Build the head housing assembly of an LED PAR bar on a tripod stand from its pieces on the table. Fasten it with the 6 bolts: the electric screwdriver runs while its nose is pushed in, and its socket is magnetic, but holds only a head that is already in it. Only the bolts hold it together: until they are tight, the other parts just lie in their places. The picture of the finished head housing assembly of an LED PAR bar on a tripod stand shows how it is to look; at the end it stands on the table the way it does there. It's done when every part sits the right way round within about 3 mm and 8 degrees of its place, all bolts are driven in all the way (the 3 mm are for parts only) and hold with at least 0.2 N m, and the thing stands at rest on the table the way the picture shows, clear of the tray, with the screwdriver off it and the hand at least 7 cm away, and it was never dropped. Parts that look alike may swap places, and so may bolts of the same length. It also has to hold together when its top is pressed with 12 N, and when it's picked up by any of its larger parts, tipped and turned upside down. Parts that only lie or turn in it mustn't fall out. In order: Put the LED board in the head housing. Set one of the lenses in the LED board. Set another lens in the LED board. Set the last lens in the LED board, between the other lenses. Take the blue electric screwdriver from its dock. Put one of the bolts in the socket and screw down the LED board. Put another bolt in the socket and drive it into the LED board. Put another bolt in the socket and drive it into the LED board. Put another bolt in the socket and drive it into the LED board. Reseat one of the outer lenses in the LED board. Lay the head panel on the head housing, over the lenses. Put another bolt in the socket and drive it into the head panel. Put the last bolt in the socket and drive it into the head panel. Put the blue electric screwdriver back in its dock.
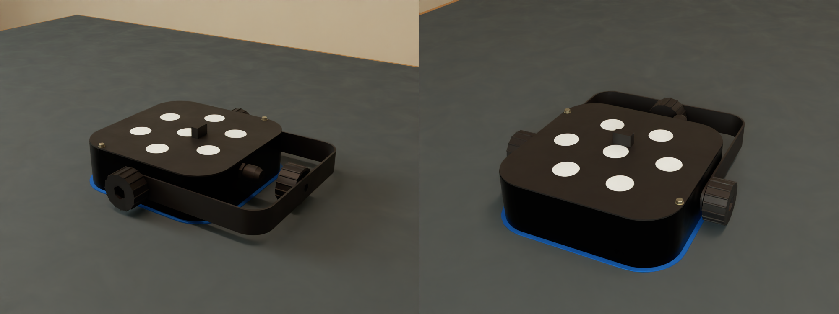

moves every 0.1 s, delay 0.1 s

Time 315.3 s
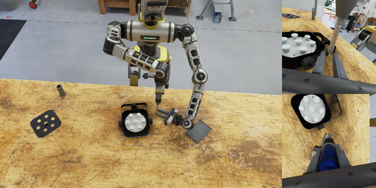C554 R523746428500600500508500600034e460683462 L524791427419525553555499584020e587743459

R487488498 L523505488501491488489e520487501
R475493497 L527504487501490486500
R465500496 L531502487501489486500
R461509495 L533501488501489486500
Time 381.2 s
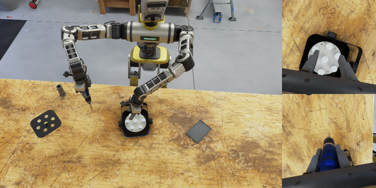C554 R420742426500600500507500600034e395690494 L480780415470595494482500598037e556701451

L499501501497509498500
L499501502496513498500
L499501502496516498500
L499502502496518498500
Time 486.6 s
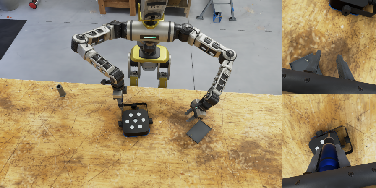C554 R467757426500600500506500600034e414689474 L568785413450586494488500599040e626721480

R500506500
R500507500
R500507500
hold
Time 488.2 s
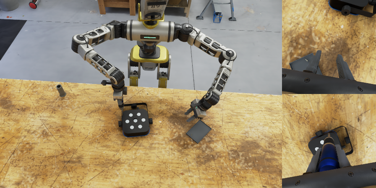C554 R467758426500600500506500600034e414690473 L568785414450586494488500599040e626721480

hold
hold
R500506500
hold
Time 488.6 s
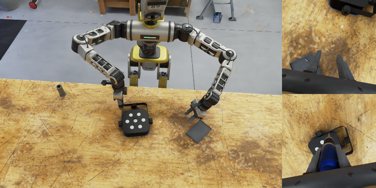C554 R467758426500600500506500600034e414690473 L568785414450586494488500599040e626721480

hold
hold
hold
hold
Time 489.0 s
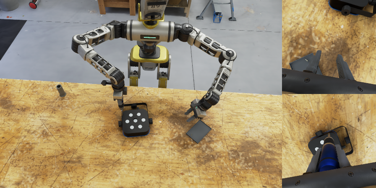C554 R467758426500600500506500600034e414690473 L568785414450586494488500599040e626721480

hold
R500506500
hold
hold
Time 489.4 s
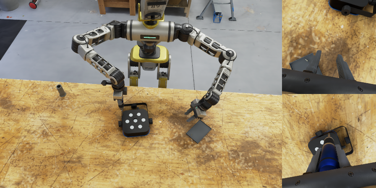C554 R467758426500600500506500600034e414690473 L568785414450586494488500599040e626721480

hold
hold
hold
hold
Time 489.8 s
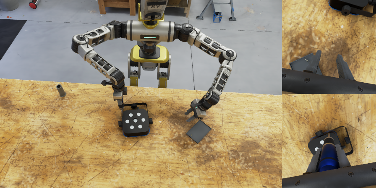C554 R467759426500600500506500600034e414690473 L568785414450586494488500599040e626721480

hold
hold
hold
hold
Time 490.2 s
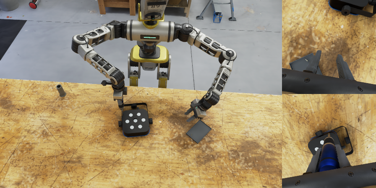C554 R467759426500600500506500600034e414690473 L568785414450586494488500599040e626721480

hold
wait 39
L500500499500501500500
R500502500 L501500498499504498500
R500497500 L501500497497508497500
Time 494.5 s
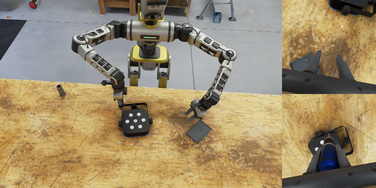C554 R467759426500600500506500600034e414690473 L568785413450586494489500599040e625721480

R500492500 L502501495495512496500
R500488500 L504500492494515495472
R503480500 L504499491493516494500
R507479500 L505500491493516494500
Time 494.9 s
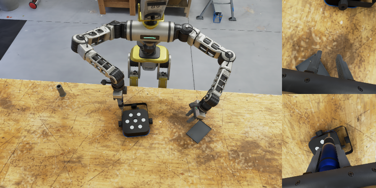C554 R467756426500600500506500600034e414689474 L569785411454589497506507600023e623721477

R515484499 L505501490493516494500e491496490
R522491497 L506502488493516494500
R521496498 L506503488493516494500
R515499499 L506504488494516494500
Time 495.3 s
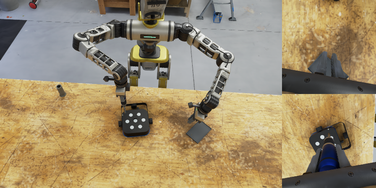C554 R474749425500600500506500600034e420686471 L572786406463593497533516593012e619720473

R507499500 L506503488493516494500
R503499500 L506504488493516494500
L506506489493516494500
L505508490493516494500
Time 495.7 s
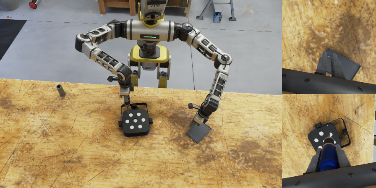C554 R477749425500600500506500600034e421686470 L574787401470595496556521580012e615720469

L505509491493516494500
L504510491493516494500
L503511492493516494500
L503512494493516494500
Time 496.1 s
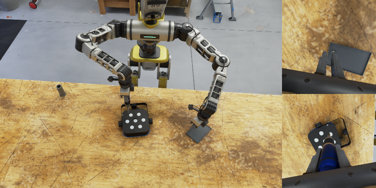C554 R477749425500600500506500600034e421686470 L576791397477597492576522561012e612722467

L503512495493516494500
L503511496493516494500
L502511497493516494500
L501511497493516494500
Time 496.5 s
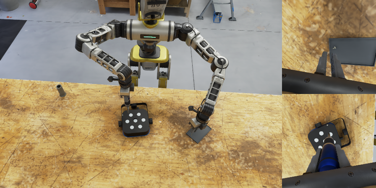C554 R477749425500600500506500600034e421686470 L577796395484598487590520538012e611723467

L501510498493516494500
L501509499494516494500
L502508499494516494500
L500507499493516494500
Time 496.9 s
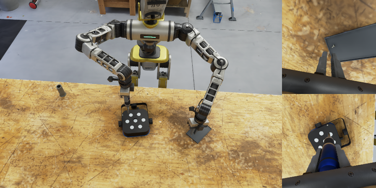C554 R477749425500600500506500600034e421686470 L578801394489598481598514514012e612725467

L501507500493516494500
L500507500493516494500
L500506500493515494500
L500506500494514495500
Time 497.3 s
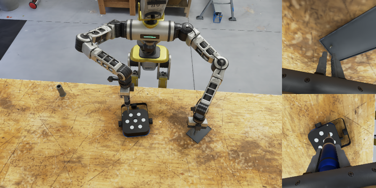C554 R477749425500600500506500600034e421686470 L578804394492596473599505488012e613725469

L500507500496509497500
L500509500498504498500
L500506500
hold
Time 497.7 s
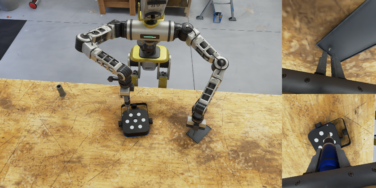C554 R477749425500600500506500600034e421686470 L578807394493595469597500477012e613726469

hold
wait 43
L500501500
L500502500
L500503500
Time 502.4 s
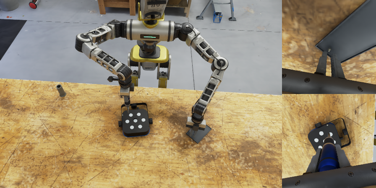C554 R477749425500600500506500600034e421686470 L578808394493595469597499477012e613727469

L500504500
L499504500
hold
L500500500
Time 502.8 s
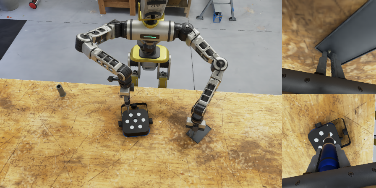C554 R477749425500600500506500600034e421686470 L578809394493595469597499477012e613727469

hold
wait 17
L500500500500500500495
hold
hold
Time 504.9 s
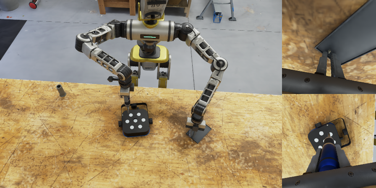C554 R477749425500600500506500600034e421686470 L578809393493595469597499477004e613727469

L500500502e501497499
L501500503
L501501503
hold
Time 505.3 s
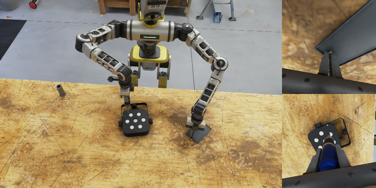C554 R477749425500600500506500600034e421686470 L578809394493595469597499477004e613727469

L500502501
L501502500500500500495
hold
hold
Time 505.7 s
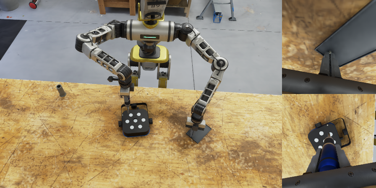C554 R477749425500600500506500600034e421686470 L578810394493595469597499477001e613727469

L500497501
L500492501501500501500
L500486500505497502500
L500482500509495503500
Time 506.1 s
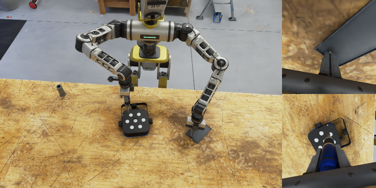C554 R477749425500600500506500600034e421686470 L578808395492595470597501478002e614725469

L497479502512493504500
L495477505514492506500
L490475508515492506500
L487475511515492506500
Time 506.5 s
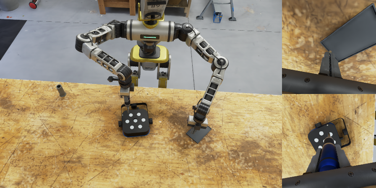C554 R477749425500600500506500600034e421686470 L577798396488598487599511489002e611722466

L484478515515492505500
L482482517515492505500
L481487519515492506500
L480490520515491506500
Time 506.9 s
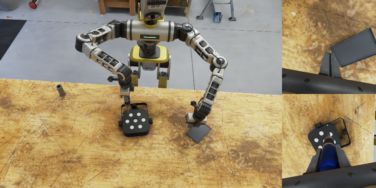C554 R477749425500600500506500600034e421686470 L569789403480598507598520505002e608720463

L479493521515491506500
L478494522515492506500
L478497522515492505500
L477499522515492505500
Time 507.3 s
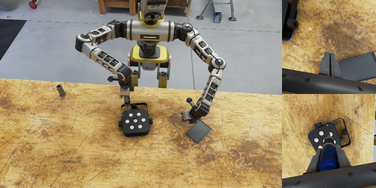C554 R477749425500600500506500600034e421686470 L560786412469592525594525522002e606722462

L477500522514491506500
R500498500 L478500522514491506500
R502493501 L478501522515492506500
R505487503 L478502522515492506500e497508500
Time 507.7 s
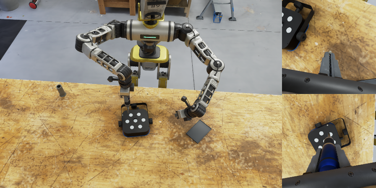C554 R477749425500600500506500600034e421686470 L550786421458582539588526540002e605726463

R516481507 L478503522515491506500
R527478512 L478504522515491506500
R536481516e522485497 L478504522514492506500
R540485518 L478504522514492506500
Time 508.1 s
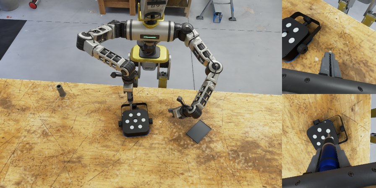C554 R485741429500600500506500600034e427680469 L540788430445567550579523556002e604731464

R542489519 L479503521515491506500
R543492519 L479503520515491506500
R543496519 L481504518514492505500
R542498518 L483504516514492505500
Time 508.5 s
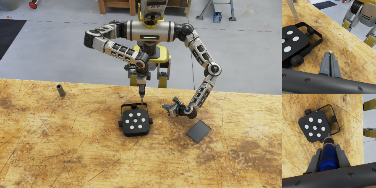C554 R501738436500600500506500600034e436677467 L532789438435552555571516569002e604736466

R539501517 L485503514515491506500
R535503516 L488503511515491506500
R527506512e523498498 L492502508513493505500
R517508507 L494501505510494504500
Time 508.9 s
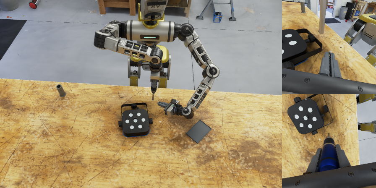C554 R520739444500600500506500600034e452676465 L525790445423532555559504580002e604744469

R508509503 L497500503505496502500
R502509501 L499500501
R500505500 L500500500500500500500
R500501500
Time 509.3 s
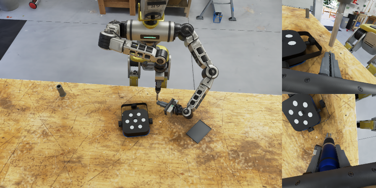C554 R523743446500600500506500600034e454678464 L524790446420526554556500583002e604745470

R500499500
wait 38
R500500500
R502502500
R503503500
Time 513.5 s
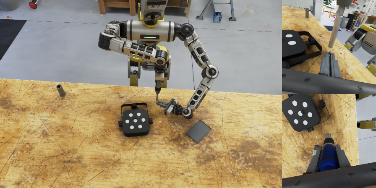C554 R523743446500600500506500600034e454678464 L524791446420526554556500583002e604745470

R503503500
R502504500
R501504500
R500503500500503500500
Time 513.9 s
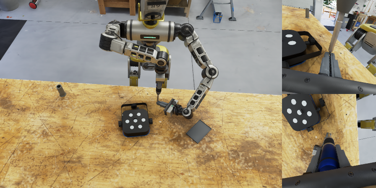C554 R524745445500600500506500600034e455679464 L524791446420526554556500583002e604745470

R500502500500510500500 L500499500
R500501501500517500500
R500501501499519500500
R500501500499519500500
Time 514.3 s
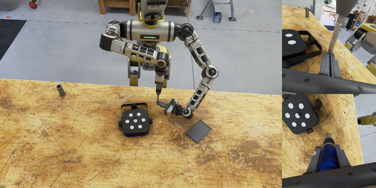C554 R524746445500600500520500598034e455678464 L524791446420526554556500583000e604745470

R500501500500519500500
R500501499500520500500
R500501500500520500500
R500501500500519500500
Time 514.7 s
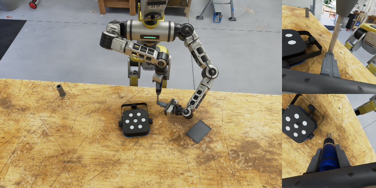C554 R524746445500600500551500586034e456676465 L524791446420526554556500583000e604745470

R500501500499519500500e503493504
R500501500499519500500
R500501500500519500500
R501501500500519500500
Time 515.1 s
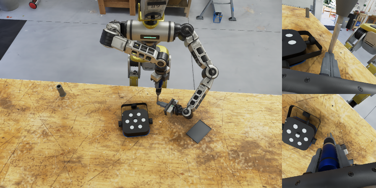C554 R524746446500600500571500570034e457674466 L524791446420526554556500583000e604745470

R501501500499519500500
R500501501499519500500
R500500500500520499500
R500500500500520499500
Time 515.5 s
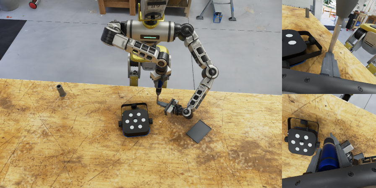C554 R524747446499600500590501544034e459672468 L524790446420526554556500583000e604745470

R502500500499519499500 L500500500
R502500500499516499500
R499498500500493500500 L499499501500500500500
R499498500 L499499501
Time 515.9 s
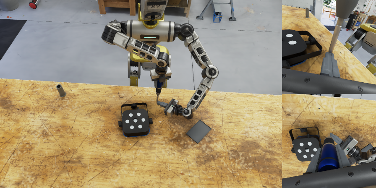C554 R524747446498600501598501522034e460671468 L524791446420526554556500583000e604745470

R499499500500494499500
hold
hold
R501499500
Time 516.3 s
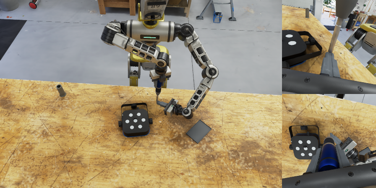C554 R524747446499600501595501532034e459672468 L524790446420526554556500583000e604745470

hold
hold
R500499500
L500500500
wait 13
R500497500
R500494500
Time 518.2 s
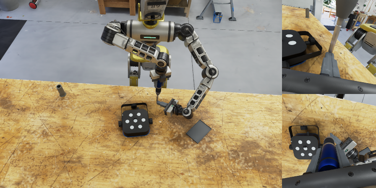C554 R524746446499600501595501533034e459672468 L524790446420526554556500583000e604745470

R500491501
R499491504
R498493505
hold
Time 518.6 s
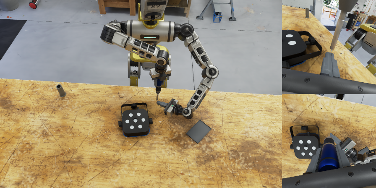C554 R523744447499600501595501533034e458670469 L524790446420526554556500583000e604745470

hold
hold
hold
hold
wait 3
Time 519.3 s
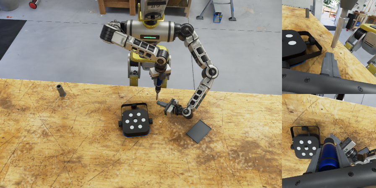C554 R523743447499600501595501533034e458670469 L524790446420526554556500583000e604745470

hold
R500498500
hold
hold
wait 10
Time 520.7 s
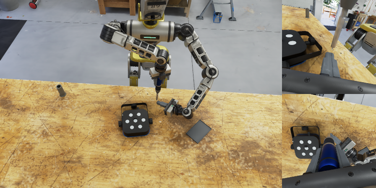C554 R523743447499600501595501532034e458670469 L524790446420526554556500583000e604745470

hold
hold
hold
hold
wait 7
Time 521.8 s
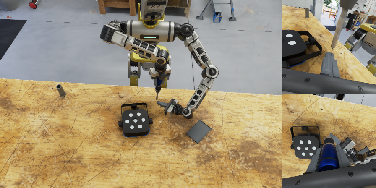C554 R523743447499600501595501532034e458670469 L524790446420526554556500583000e604745470

hold
hold
hold
hold
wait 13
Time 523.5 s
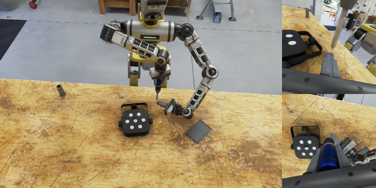C554 R523743447499600501595501532034e458670469 L524790446420526554556500583000e604745470

hold
hold
hold
hold
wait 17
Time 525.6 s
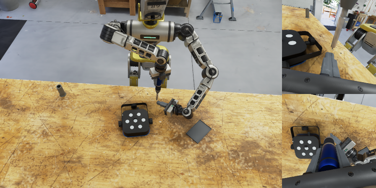C554 R523743447499600501595501532034e458670469 L524790446420526554556500583000e604745470

hold
hold
hold
L500500500500500500520
hold
